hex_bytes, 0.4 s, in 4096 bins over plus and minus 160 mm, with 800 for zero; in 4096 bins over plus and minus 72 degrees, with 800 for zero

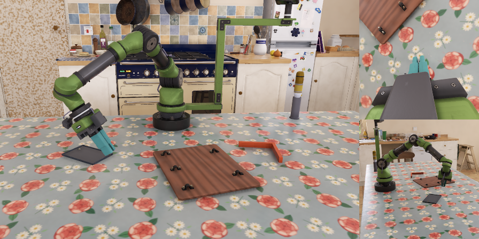R -215 364 823, 53 85 -5, -25 10 -96, 6. Camera 433, 0 31 95, 100 -1 0

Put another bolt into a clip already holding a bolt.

BB78BCA338706CB76CFFB
